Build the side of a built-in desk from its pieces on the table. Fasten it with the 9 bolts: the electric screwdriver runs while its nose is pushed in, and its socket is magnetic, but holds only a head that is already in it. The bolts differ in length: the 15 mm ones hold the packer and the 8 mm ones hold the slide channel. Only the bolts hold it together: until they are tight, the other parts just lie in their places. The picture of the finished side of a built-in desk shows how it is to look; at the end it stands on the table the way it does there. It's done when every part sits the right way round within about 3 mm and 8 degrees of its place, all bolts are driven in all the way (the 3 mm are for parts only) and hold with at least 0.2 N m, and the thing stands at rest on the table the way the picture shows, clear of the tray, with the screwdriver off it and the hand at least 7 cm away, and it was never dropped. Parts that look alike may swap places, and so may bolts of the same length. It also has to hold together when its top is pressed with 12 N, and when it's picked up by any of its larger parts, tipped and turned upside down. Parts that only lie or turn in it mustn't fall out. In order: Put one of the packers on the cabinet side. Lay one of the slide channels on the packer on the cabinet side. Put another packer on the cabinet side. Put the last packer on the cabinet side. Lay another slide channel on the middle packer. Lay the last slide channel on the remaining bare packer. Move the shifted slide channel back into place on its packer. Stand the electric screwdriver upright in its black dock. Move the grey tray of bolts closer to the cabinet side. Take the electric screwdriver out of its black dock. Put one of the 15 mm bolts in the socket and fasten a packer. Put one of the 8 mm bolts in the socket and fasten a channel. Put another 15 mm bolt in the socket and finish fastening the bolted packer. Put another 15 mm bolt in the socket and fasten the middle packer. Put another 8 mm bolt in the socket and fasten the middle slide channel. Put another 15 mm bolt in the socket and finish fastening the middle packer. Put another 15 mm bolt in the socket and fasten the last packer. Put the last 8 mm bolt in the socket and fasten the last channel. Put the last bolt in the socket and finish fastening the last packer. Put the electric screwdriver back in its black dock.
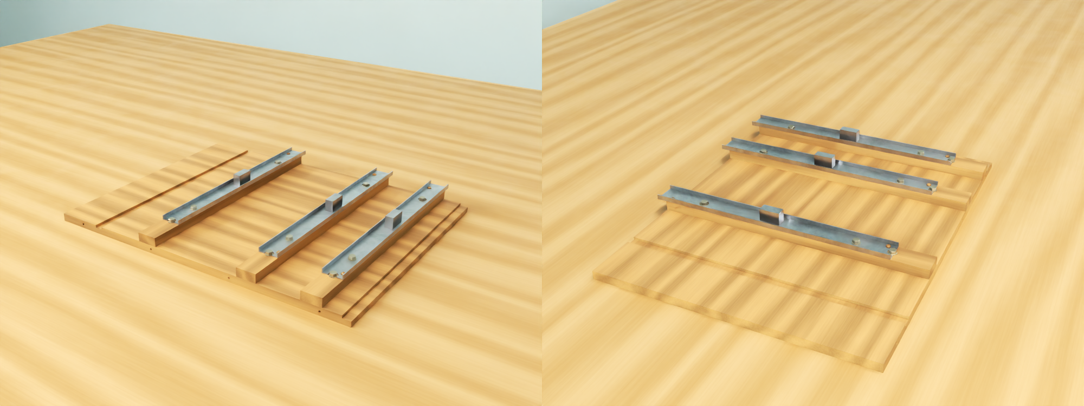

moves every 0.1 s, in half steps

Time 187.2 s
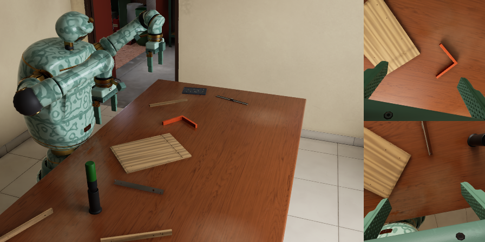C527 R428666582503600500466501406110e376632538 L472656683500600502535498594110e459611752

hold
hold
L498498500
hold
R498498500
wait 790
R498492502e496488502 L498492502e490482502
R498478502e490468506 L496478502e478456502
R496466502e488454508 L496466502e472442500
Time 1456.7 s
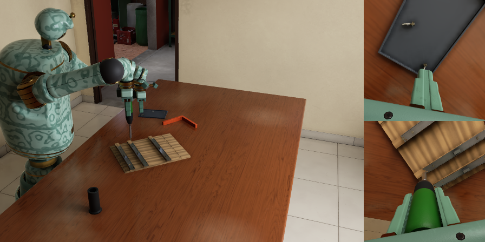C527 R441693644505600502509501400034e439619576 L450735727501600497518497402000e384694756

L510510498
L506510498
L504508498
L502506498
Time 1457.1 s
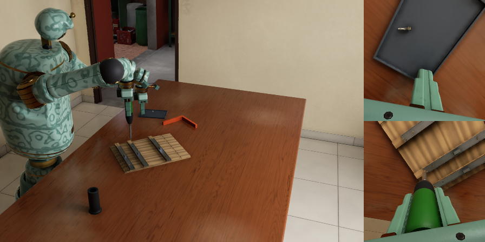C527 R441693644505600502509501400034e439619576 L451738727501600497518497402000e385695754

L502504500
L500504500
hold
hold
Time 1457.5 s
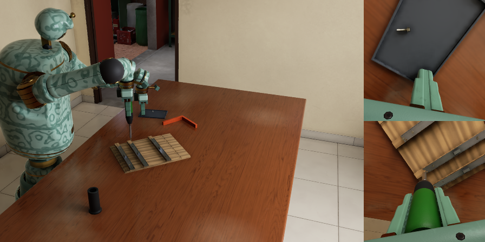C527 R441693644505600502509501400034e439619576 L451738727501600497518497402000e385696753

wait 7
L500500500
hold
hold
L498500500
L498502500
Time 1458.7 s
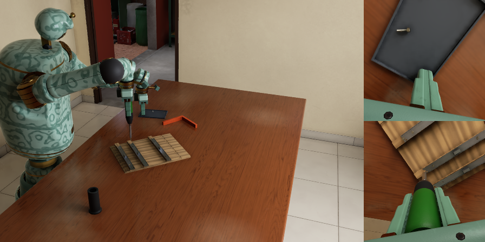C527 R441693644505600502509501400034e439619576 L451739727501600497518497402000e385696753

hold
L500502500
hold
hold
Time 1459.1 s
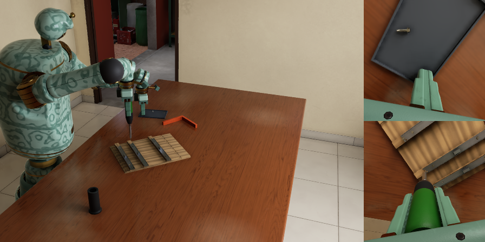C527 R441693644505600502509501400034e439619576 L452739727501600497518497402000e385696753

L500502502
L502500504
L504500508
L506500508
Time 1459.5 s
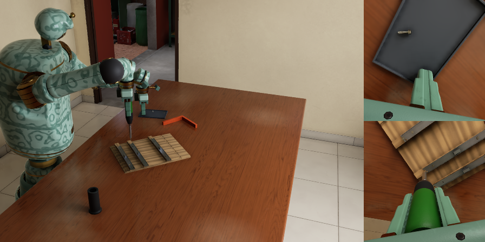C527 R441693644505600502509501400034e439619576 L452739728501600497518497402000e385696753

L504502506
L504500506
L504500506
L506500506
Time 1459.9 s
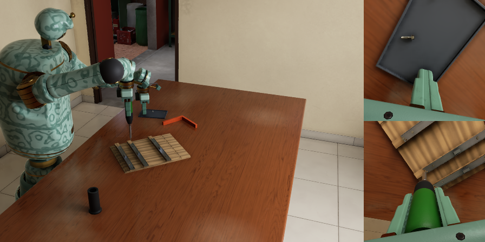C527 R441693644505600502509501400034e439619576 L453739729501600497518497402000e386695753

L504502506
L504500506
L504500506
L506500506
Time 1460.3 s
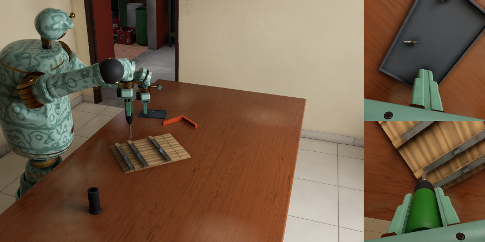C527 R441693644505600502509501400034e439619576 L454739731501600497518497402000e386695753

L504500506
L504500506
hold
hold
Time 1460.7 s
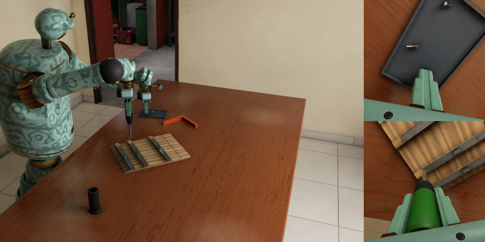C527 R441693644505600502509501400034e439619576 L455739732501600497518497402000e387695753

hold
hold
Le513414568
hold
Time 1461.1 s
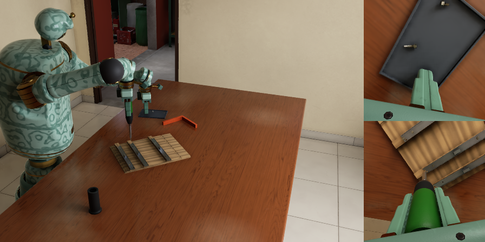C527 R441693644505600502509501400034e439619576 L456739730501600497517497401000e388689758

L496502510
hold
L498500500
L498496500
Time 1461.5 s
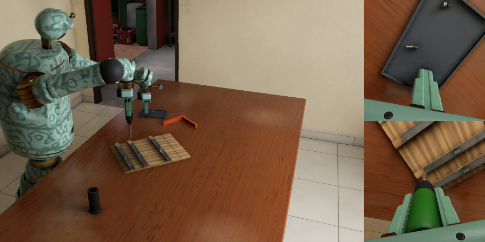C527 R441693644505600502509501400034e439619576 L455739732501600497518497402000e389684761

L498492500
L500488500
L496486498502500498514
L486482496502500500507
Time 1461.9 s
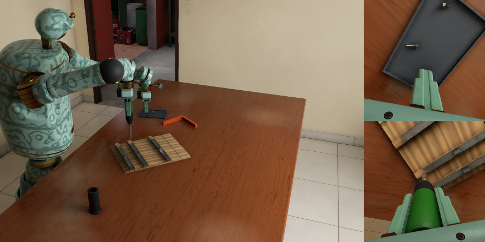C527 R441693644505600502509501400034e439619576 L455737732502600498518498402009e389683762

L480484494500500500500
L480488492
L482494492500500500506
hold
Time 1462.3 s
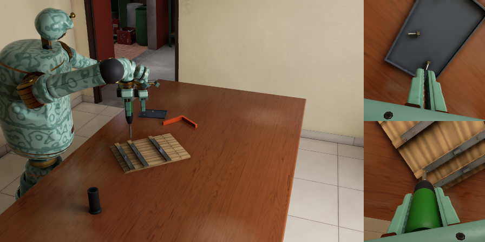C527 R441693644505600502509501400034e439619576 L451734730502600498518498402010e387682764

hold
hold
hold
hold
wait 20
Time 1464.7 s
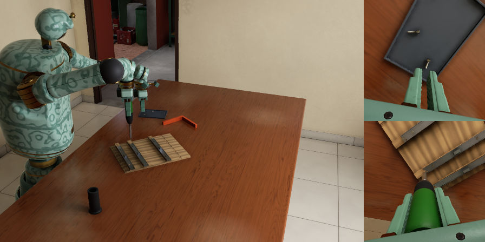C527 R441693644505600502509501400034e439619576 L451734730501600498518498402010e387682764

hold
hold
hold
hold
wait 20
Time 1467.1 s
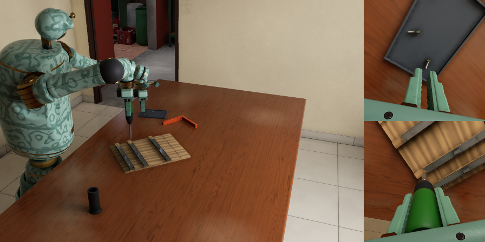C527 R441693644505600502509501400034e439619576 L451734730501600498518498402010e387682764

hold
hold
hold
hold
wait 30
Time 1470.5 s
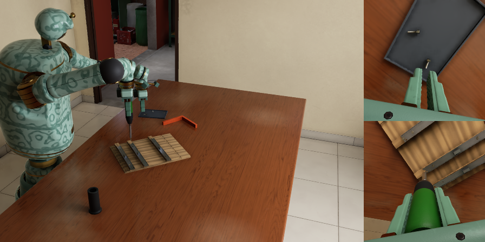C527 R441693644505600502509501400034e439619576 L451734730501600498518498402010e387682764

hold
hold
hold
hold
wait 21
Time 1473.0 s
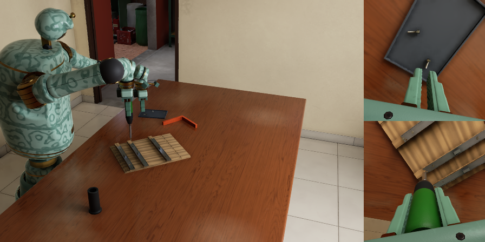C527 R441693644505600502509501400034e439619576 L451734730501600498518498402010e387682764

hold
hold
hold
hold
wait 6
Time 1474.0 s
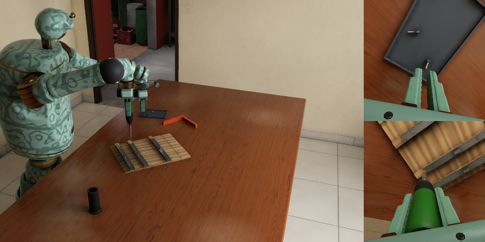C527 R441693644505600502509501400034e439619576 L451734730501600498518498402010e387682764

hold
hold
hold
hold
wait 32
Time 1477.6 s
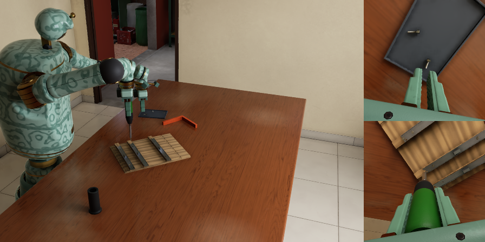C527 R441693644505600502509501400034e439619576 L451734730501600498518498402010e387682764

hold
hold
hold
hold
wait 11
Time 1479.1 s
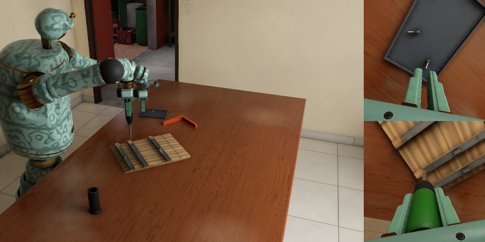C527 R441693644505600502509501400034e439619576 L451734730501600498518498402010e387682764

hold
hold
hold
hold
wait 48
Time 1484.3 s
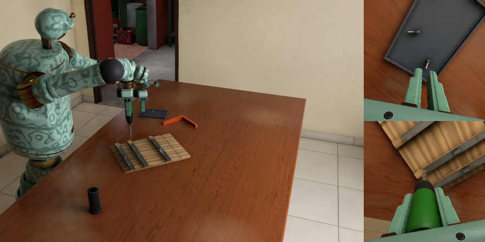C527 R441693644505600502509501400034e439619576 L451734730501600498518498402010e387682764

hold
hold
hold
hold
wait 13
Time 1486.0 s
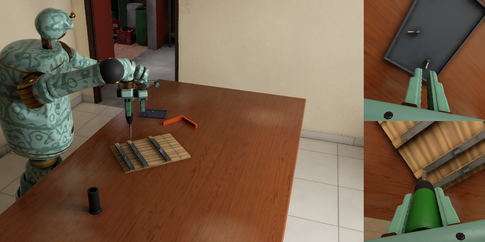C527 R441693644505600502509501400034e439619576 L451734730501600498518498402010e387682764

hold
hold
hold
hold
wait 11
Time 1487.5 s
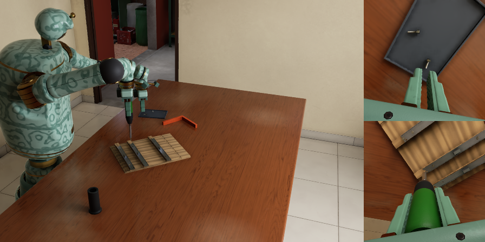C527 R441693644505600502509501400034e439619576 L451734730501600498518498402010e387682764

hold
hold
hold
hold
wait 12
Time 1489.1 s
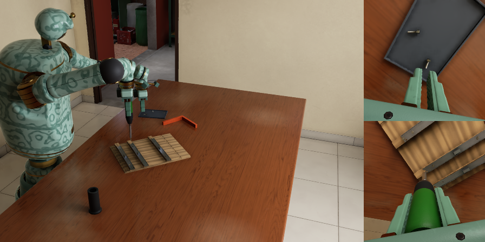C527 R441693644505600502509501400034e439619576 L451734730501600498518498402010e387682764

hold
hold
hold
hold
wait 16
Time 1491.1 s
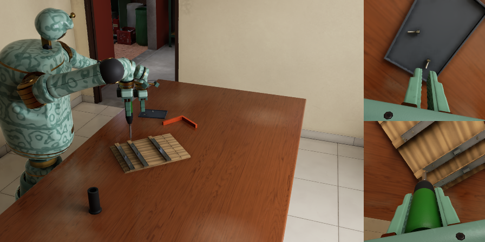C527 R441693644505600502509501400034e439619576 L451734730501600498518498402010e387682764

hold
hold
hold
hold
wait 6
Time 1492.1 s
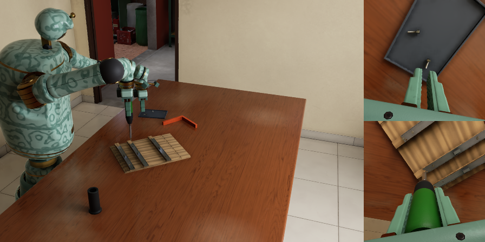C527 R441693644505600502509501400034e439619576 L451734730501600498518498402010e387682764

hold
hold
hold
hold
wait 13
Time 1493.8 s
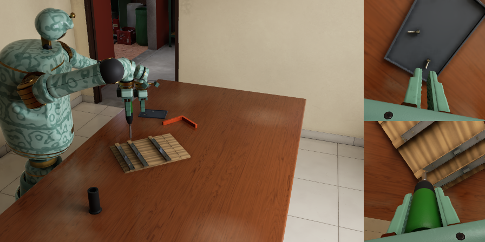C527 R441693644505600502509501400034e439619576 L451734730501600498518498402010e387682764

hold
hold
hold
hold
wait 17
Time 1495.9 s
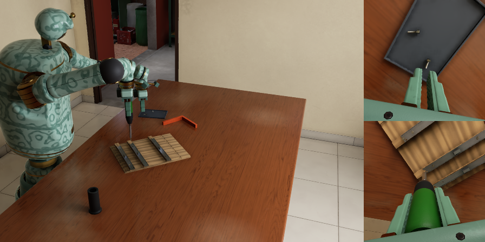C527 R441693644505600502509501400034e439619576 L451734730501600498518498402010e387682764

hold
hold
hold
hold
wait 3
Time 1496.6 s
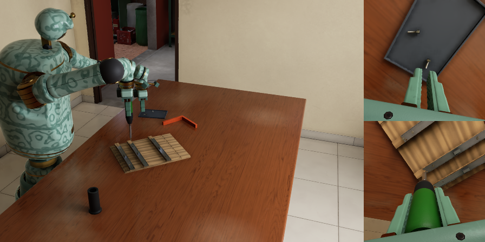C527 R441693644505600502509501400034e439619576 L451734730501600498518498402010e387682764

hold
hold
hold
hold
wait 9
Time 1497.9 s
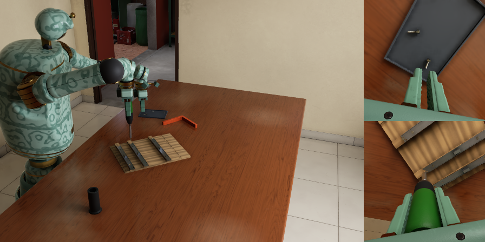C527 R441693644505600502509501400034e439619576 L451734730501600498518498402010e387682764

hold
hold
hold
hold
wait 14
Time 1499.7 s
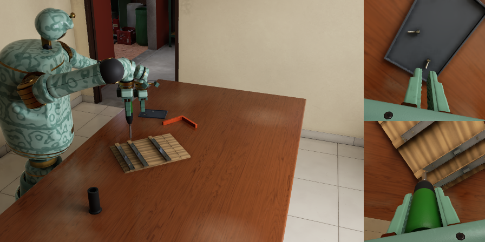C527 R441693644505600502509501400034e439619576 L451734730501600498518498402010e387682764

hold
hold
hold
hold
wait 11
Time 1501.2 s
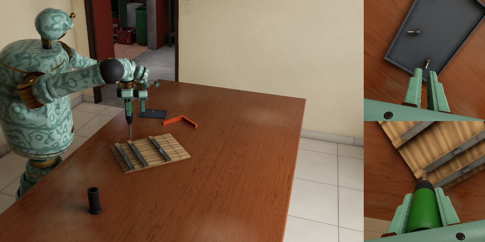C527 R441693644505600502509501400034e439619576 L451734730501600498518498402010e387682764

hold
hold
hold
hold
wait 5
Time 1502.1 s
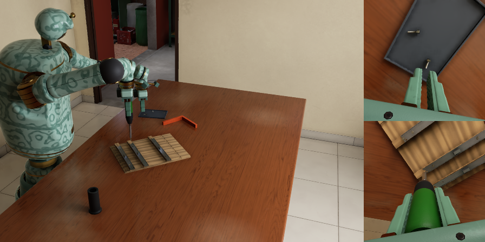C527 R441693644505600502509501400034e439619576 L451734730501600498518498402010e387682764

hold
hold
hold
hold
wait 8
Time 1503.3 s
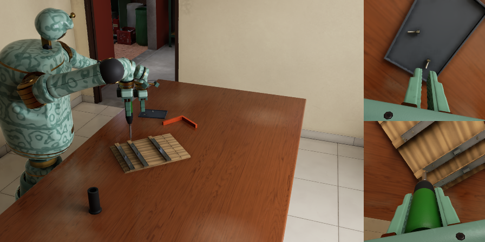C527 R441693644505600502509501400034e439619576 L451734730501600498518498402010e387682764

hold
hold
hold
hold
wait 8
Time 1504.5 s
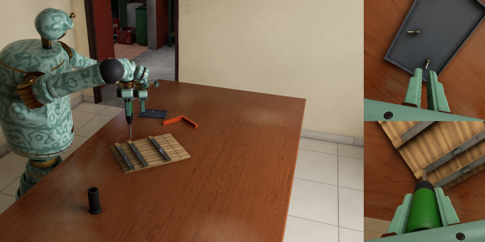C527 R441693644505600502509501400034e439619576 L451734730501600498518498402010e387682764

hold
hold
hold
hold
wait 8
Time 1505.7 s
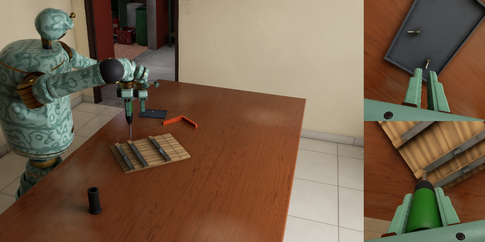C527 R441693644505600502509501400034e439619576 L451734730501600498518498402010e387682764

hold
hold
hold
hold
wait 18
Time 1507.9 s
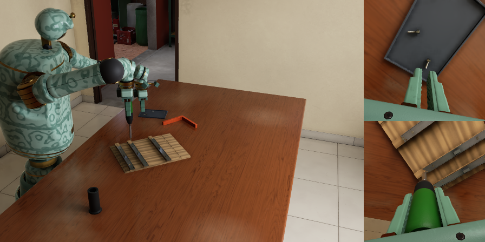C527 R441693644505600502509501400034e439619576 L451734730501600498518498402010e387682764

hold
hold
hold
hold
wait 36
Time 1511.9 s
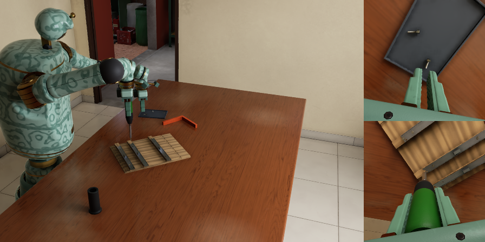C527 R441693644505600502509501400034e439619576 L451734730501600498518498402010e387682764

R498500500 L500502500500502500500
R498502500 L502506500500504500500
R498506500 L504510498500506500500
R498508500 L502512498
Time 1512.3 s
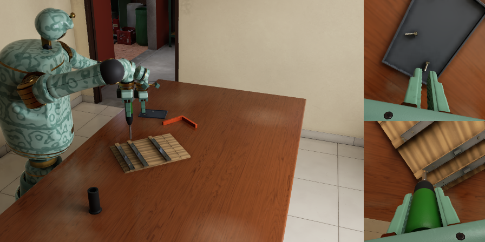C527 R441695644505600502509501400034e439619576 L452736730501600498515498401010e387682764

R498508500 L502512500500504500500
R500506500 L502510500
R500504500 L502508500500504498500
R500502498 L502508498
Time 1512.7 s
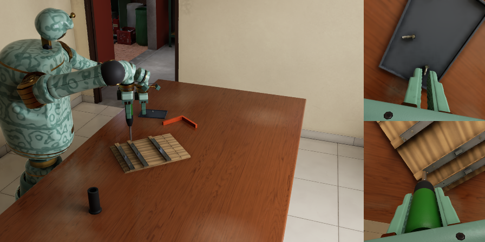C527 R441696644505600502509501400034e439621576 L452739730502600498512498401010e387684763

R498502498 L500506498
L500506500
R498500500 L500504500
R498502500 L498504500
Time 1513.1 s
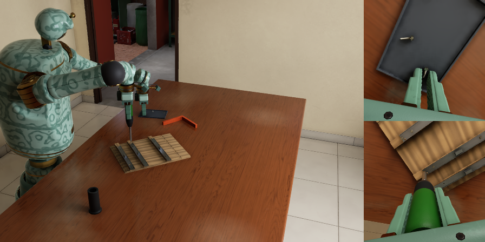C527 R441697644505600502509501400034e439621576 L453740730502600498512498401010e387685762

R500502500 L498502500500502500500
R502500500 L500502500
hold
R500498502 L500500500
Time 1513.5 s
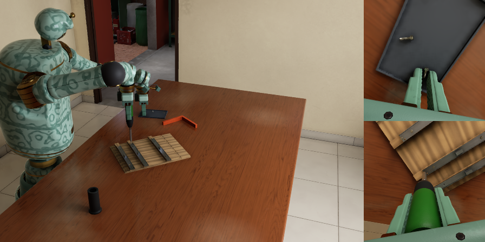C527 R442698644504600502509501400034e440622576 L453740730502600498511498401010e387685762

R496498504
R494498500
R496498496
R500498494
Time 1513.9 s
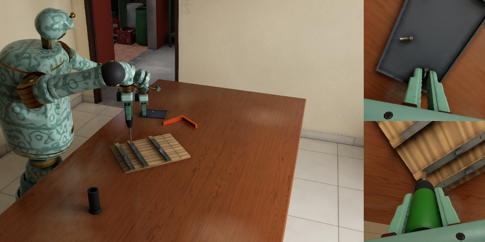C527 R441698644505600502509502400034e439621576 L453740730501600498511498401010e387685762

R502500496500500502500
R504498500
R502500502
R498500502
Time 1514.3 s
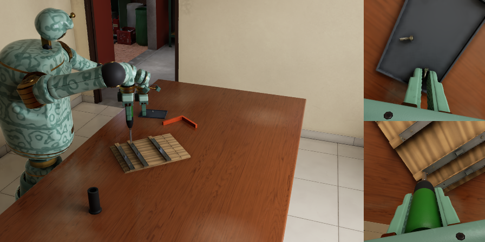C527 R442698644504600502509502400034e440622576 L453740730501600498511498401010e387685762

R496502502
R498502500
R498502500
hold
